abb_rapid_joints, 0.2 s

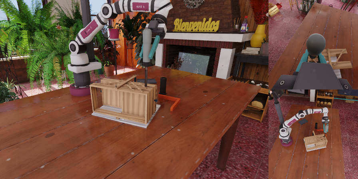R joints -21 47 48 -76 110 61, 527 31 294, 16 -63 -76, -97 -26 1, 29. Camera 954 -446 395, -67 65 -36, 69 72 -1
MoveAbsJ [-20.7,47.1,47.7,-75.8,110.3,61.3], vmax, fine, tool0;
g_MoveTo 29.2;

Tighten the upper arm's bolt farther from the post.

MoveAbsJ [-20.7,47.3,48.1,-75.4,109.7,62.0], vmax, fine, tool0;
g_MoveTo 0.3;
